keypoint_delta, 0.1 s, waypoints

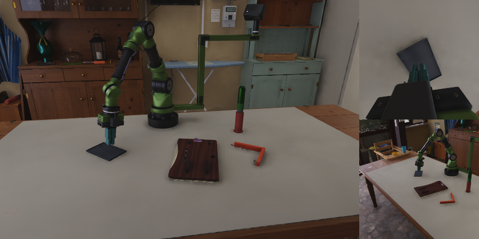R -295 456 920, -11 99 -10, -75 -15 -64, 7. Camera 507, 0 36 93, 100 0 0

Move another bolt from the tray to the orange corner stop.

R516497485504500502494498501
